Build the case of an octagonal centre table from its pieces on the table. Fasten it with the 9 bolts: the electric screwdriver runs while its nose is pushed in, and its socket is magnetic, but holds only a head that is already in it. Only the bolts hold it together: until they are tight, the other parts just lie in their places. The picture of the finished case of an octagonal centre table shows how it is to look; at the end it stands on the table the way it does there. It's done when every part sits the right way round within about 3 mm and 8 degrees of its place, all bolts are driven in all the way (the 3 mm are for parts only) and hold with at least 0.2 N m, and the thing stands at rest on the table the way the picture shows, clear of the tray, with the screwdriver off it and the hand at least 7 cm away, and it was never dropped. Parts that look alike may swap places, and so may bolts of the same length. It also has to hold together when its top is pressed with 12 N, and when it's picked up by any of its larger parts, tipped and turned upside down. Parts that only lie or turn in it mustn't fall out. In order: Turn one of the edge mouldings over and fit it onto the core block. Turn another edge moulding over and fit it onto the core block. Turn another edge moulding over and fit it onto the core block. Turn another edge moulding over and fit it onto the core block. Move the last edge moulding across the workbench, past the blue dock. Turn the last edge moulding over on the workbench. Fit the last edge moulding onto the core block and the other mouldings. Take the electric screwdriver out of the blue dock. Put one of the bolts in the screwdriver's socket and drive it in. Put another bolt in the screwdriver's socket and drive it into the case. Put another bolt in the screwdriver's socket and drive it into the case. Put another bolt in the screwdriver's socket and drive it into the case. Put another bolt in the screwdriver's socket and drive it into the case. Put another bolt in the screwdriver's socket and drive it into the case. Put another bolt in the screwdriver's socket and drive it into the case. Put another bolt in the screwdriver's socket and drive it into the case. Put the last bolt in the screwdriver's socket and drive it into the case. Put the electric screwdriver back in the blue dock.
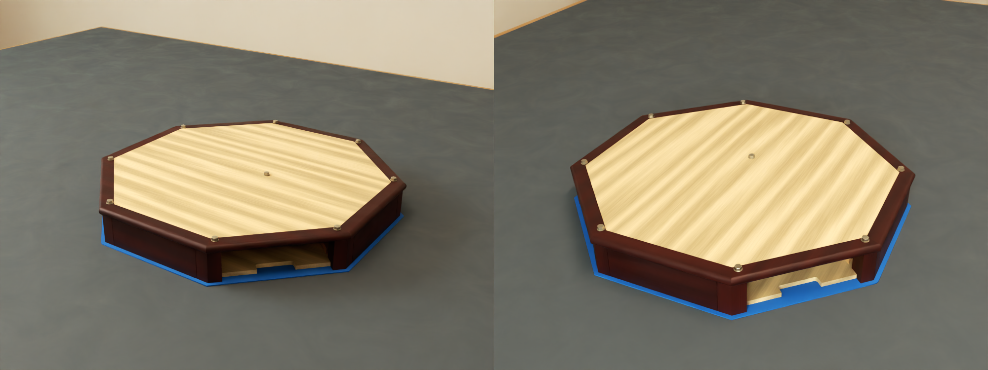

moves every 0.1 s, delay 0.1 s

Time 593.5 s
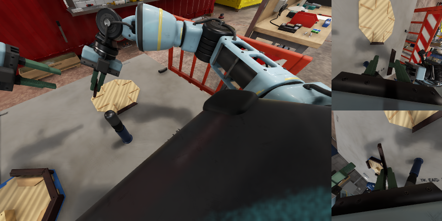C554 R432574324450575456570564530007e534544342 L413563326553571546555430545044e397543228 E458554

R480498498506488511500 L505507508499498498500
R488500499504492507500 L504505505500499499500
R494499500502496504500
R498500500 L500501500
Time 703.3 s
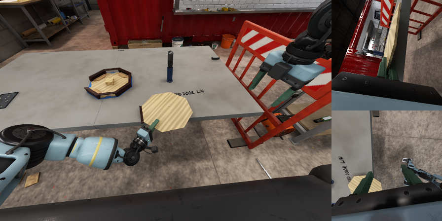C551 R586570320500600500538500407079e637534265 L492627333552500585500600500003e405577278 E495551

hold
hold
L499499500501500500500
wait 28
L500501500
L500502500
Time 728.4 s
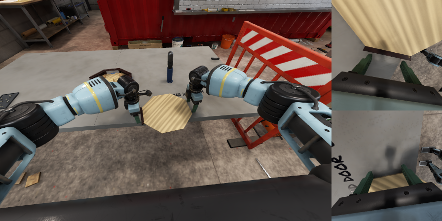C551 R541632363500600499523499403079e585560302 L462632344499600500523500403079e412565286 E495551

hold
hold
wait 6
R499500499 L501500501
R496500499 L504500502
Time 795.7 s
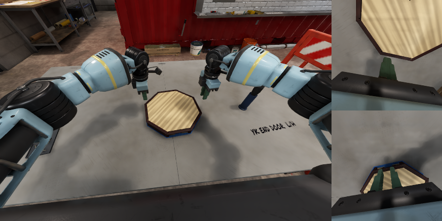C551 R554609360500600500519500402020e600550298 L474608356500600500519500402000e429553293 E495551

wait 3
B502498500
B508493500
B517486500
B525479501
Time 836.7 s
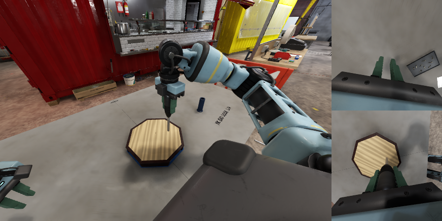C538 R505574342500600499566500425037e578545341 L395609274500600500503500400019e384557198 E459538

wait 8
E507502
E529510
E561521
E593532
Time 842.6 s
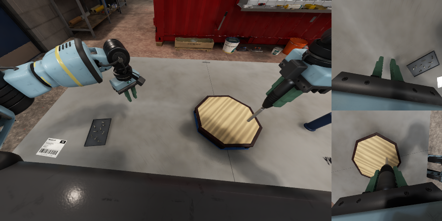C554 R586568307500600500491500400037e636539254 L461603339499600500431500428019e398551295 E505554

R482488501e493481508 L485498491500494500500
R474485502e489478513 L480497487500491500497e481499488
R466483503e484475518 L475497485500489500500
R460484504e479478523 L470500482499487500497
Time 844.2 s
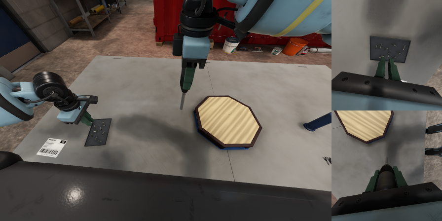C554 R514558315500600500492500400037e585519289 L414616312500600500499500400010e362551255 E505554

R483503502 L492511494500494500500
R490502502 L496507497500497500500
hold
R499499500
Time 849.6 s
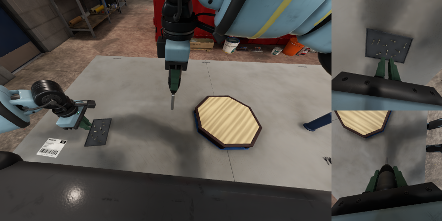C554 R509559316500600500492500400037e580519290 L411620310500600500505500400010e361551253 E505554

L499515500
L500520501
L500520500
L499518500
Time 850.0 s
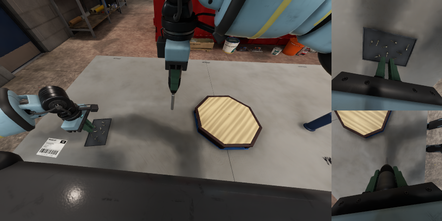C554 R509559315500600500492500400037e580519290 L411628310500600499505499400010e361553254 E505554

L499513500
L499507500
L500503500
L500501500
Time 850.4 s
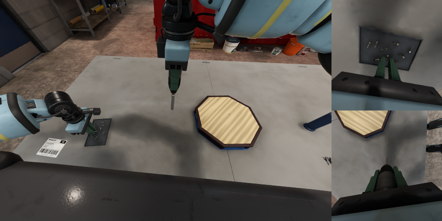C554 R509559316500600500492500400037e580519290 L410632310500600500505500400010e362554254 E505554

hold
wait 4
L500501500
hold
L500502500
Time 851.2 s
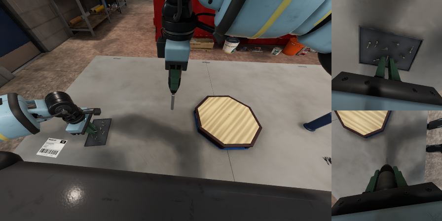C554 R509559316500600500492500400037e580519290 L410632310500600500505500400010e362554254 E505554

L500502501
L500502501
L500500500
hold
hold
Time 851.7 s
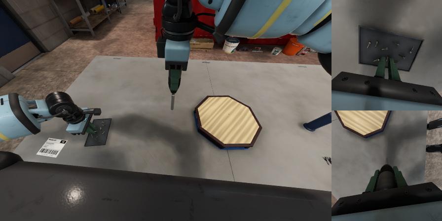C554 R509559316500600500492500400037e580519290 L410632310500600500505500400010e362555255 E505554

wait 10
L501500500
hold
hold
L500500501
hold
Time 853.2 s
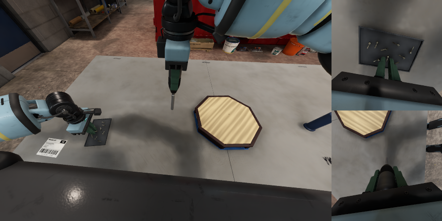C554 R509559316500600500492500400037e580519290 L411632310500600500505500400009e362555255 E505554

L500500500500500500490
hold
hold
hold
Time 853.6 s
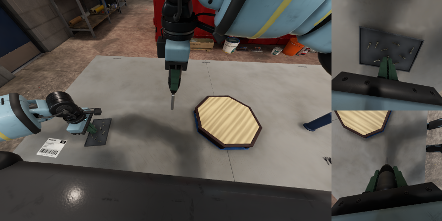C554 R509559316500600500492500400037e580519290 L411632310500600500505500400001e362555255 E505554

hold
hold
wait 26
R500501500 L500498500
R500504500 L501495500
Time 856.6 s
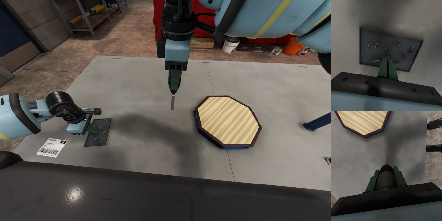C554 R509560316500600500492500400037e580519291 L411632310500600500505500400001e362555255 E505554

R500506500 L506491500500500497500
R500507500 L512487500499501494500
R500507500 L521483501499501490500
R501507500 L530479502499501487500
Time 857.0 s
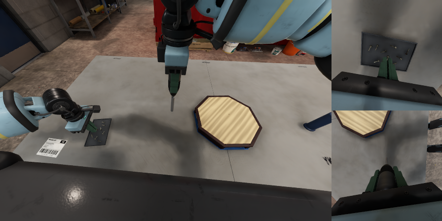C554 R509563316500600500491500400037e581521291 L416627310508600499504498400001e362553255 E505554

R501505500 L539478503499501484500
L546481503499502481500
L550483504499502479500
L550484504499501478500
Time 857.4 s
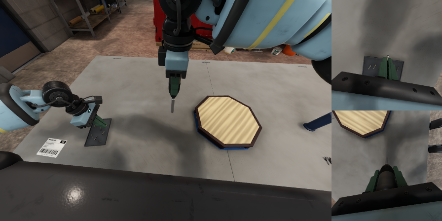C554 R509565316500600500491500400037e581522291 L435618312535594497501496400001e363555258 E505554

L551487504499501478500e507507512
L552489503499502479500
L552490503500502479500
L552491502500501478500
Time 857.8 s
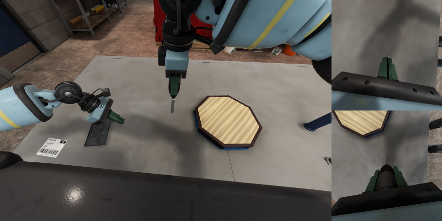C554 R509564316500600500492500400037e581522291 L458612314563578495497495400001e368559264 E505554

L553492502500501478500
L552493502500501479500
L552492504500500479500e519524515
L550492504500500479500
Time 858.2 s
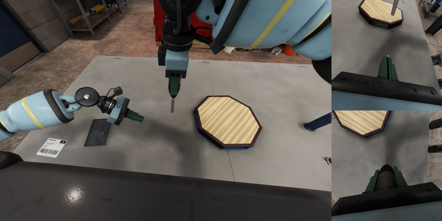C554 R509564316500600500492500400037e581522291 L481609315584553493494496400001e375569271 E505554

L548493503500501479500
L545494502500500480500
L539495501500500482500
L532497501500500485500
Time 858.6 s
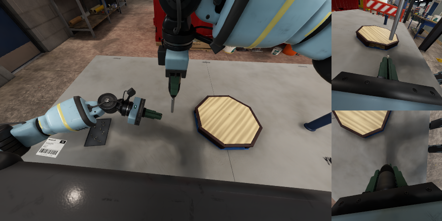C554 R509564315500600500492500400037e581522291 L501606316596526492493498400001e387584274 E505554

L523499501500500489500
L515499500500500493500
L509499499
hold
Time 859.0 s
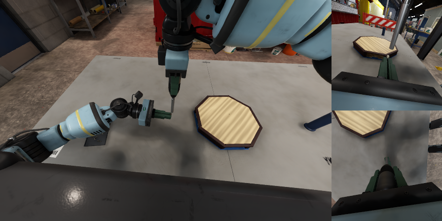C554 R509564315500600500492500400037e581522291 L509605316599515492492499400001e393591274 E505554

L500500500
hold
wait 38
R499501501
R499506502
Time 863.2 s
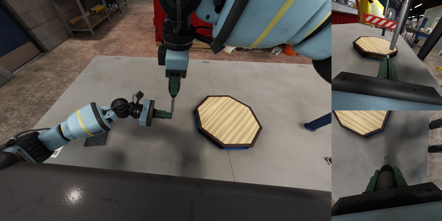C554 R509564316500600500491500400037e581522291 L509605316599515492492499400001e393591274 E505554

R500509502
R500508501
R501505500 L500499500
R501503500
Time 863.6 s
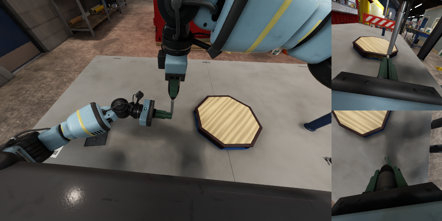C554 R509568316500600500492500400037e581524291 L509605316599515492492499400001e393591274 E505554

R500502500
hold
hold
hold
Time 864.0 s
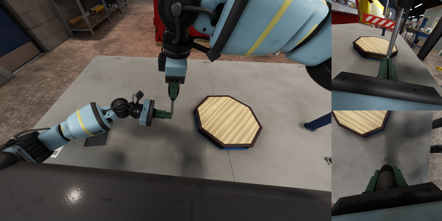C554 R509569316500600500492500400037e581524292 L509605316599515492492499400001e393591274 E505554

R500499499
hold
hold
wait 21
R500500500499510500500
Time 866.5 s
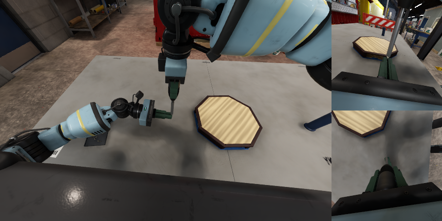C554 R509569316500600500492500400037e581524292 L509605316599515492492499400001e393591274 E505554

R500500500499525500500
R500500499500534500500
R500500499500537500500
R500500499499518500500
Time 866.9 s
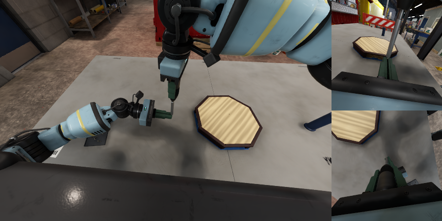C554 R509569316500600500454500411037e581523291 L509605316599515492492499400001e393591274 E505554

R500500500500486500500
R500501500500467500500
R500501500500462500500
R500500500500461500500
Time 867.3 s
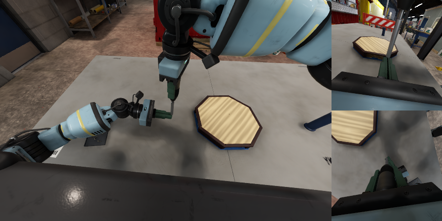C554 R509570316500600500475500403037e581525292 L509605316598516492492499400001e393591274 E505554

R499500500500461500500 L500499500500500499500
R499500500499462500500
R500500500499464500500
R500500499500488500500
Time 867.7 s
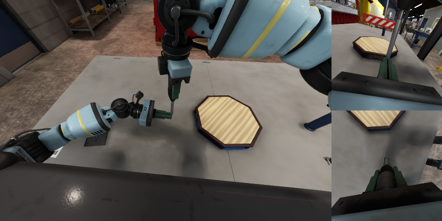C554 R508570316500600500533500405037e581527292 L509605316599515492492499400001e393591274 E505554

R500500499500519500500
R500499499499535500500
R500500500499536500500 L500499500
R500500499500524500500
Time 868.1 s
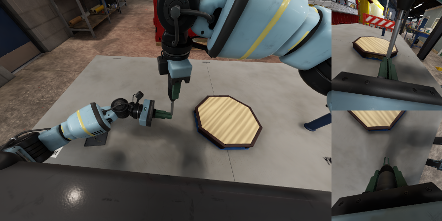C554 R508570316500600500506500400037e581526292 L509605316599515492492499400001e393591274 E505554

hold
hold
R500500500499500501500
hold
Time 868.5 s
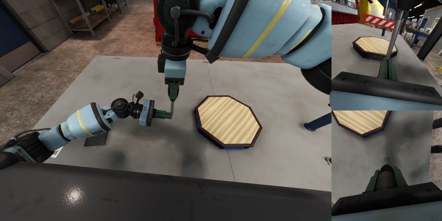C554 R509570316500600500492500400037e581526292 L509605316599515492492499400001e393591274 E505554

hold
Re498513503
Le500498500
Re500505501
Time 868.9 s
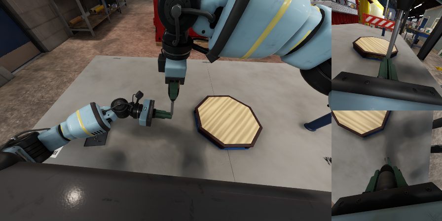C554 R508569316500600500492500400037e581528292 L509604316599515492492499400001e393590274 E505554

hold
R500502499499500500500
hold
hold
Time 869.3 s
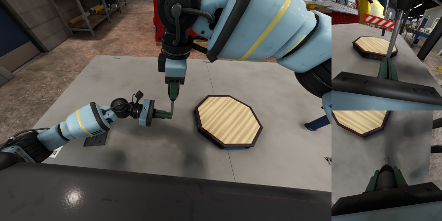C554 R509569316500600500492500400037e581529292 L509604316599515492492499400001e393591274 E505554

hold
hold
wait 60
L500501500500500500514
L500501500500500500506
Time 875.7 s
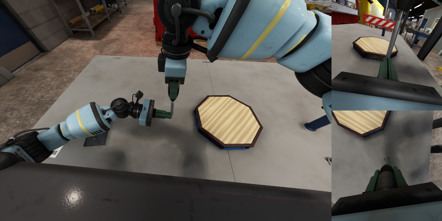C554 R509569316500600500492500400037e581529293 L509604316599515492492499400001e393591274 E505554

L500500500500500500508
hold
L498500500
R500498500 L494501500501500501500
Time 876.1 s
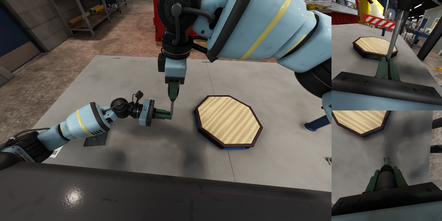C554 R508569316500600499492499400037e581529293 L509604316599515492492499400008e393591274 E505554

R501495500 L488500500504500503503
R501492500 L481498500508502506500
R504490500 L472497499512504510500
R510489499e509486495 L463498498517506514500
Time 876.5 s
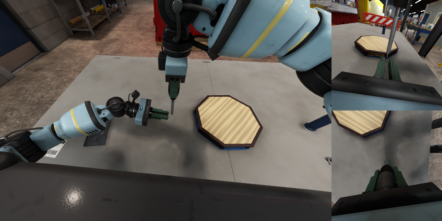C554 R509567316500600500492500400037e581528292 L502604316597522492490507401011e386585273 E505554

R517490498e517483492 L456499496523509517500
R524492497 L452500495527512521500e472464493
R531499496e527501491 L449505495527515524503
R536502495500500499500 L447505496526518524500e477475493
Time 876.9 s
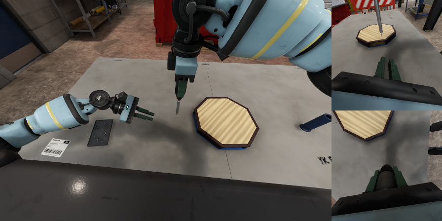C554 R518568316500600499492499400037e591529290 L482608315585552492469536412011e375572270 E505554

R538501496e534500486 L446501498526520524495
R538514495 L445510493522522525500
R534510498 L445505496521525525500
R531521496 L445513493517527525500
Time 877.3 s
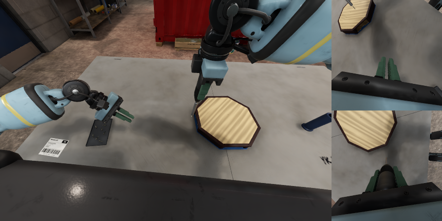C554 R534570315500600501492501400037e605531284 L458610314558581494430545444008e368562265 E505554

R526522497 L447514495515528525500
R520522499 L450517496512528525500
R515520499 L456518497509526523500
R510517498 L463516498506522519500
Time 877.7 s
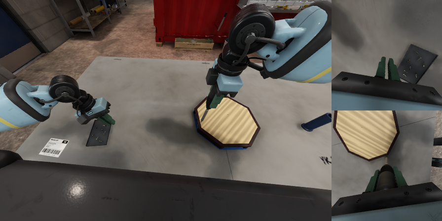C554 R545581314500600500491500400037e614537279 L435616311522598497403521488008e365558261 E505554

R505513499 L472513498504517515500
R502508499 L482510499503512511500
R500503500 L490507500501507507500
L496503500500503503500
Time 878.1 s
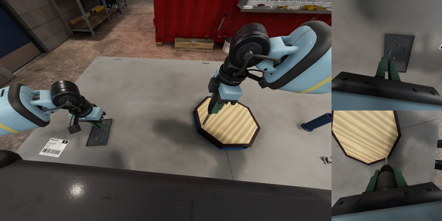C554 R547586313500600500492500400037e615539278 L425622311501600500401501512008e365559261 E505554

hold
R500499500
hold
hold
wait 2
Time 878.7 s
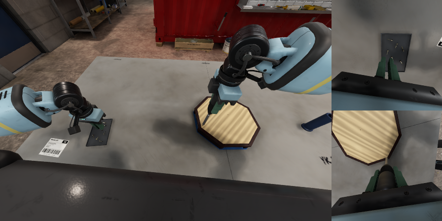C554 R547586313500600500492500400037e615540278 L424622310500600500401500513008e365559261 E505554

hold
hold
hold
hold
hold
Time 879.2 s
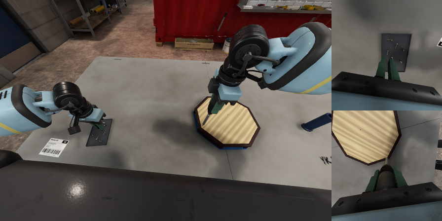C554 R547586313500600500492500400037e615540278 L424622311500600500401500513008e365559261 E505554

hold
hold
hold
hold
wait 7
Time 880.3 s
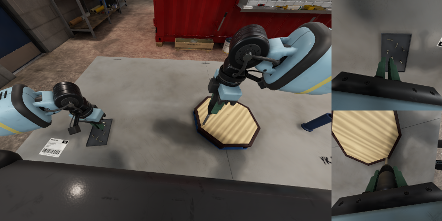C554 R547586313500600500492500400037e615540278 L424622311500600500401500513008e365559261 E505554

hold
hold
hold
hold
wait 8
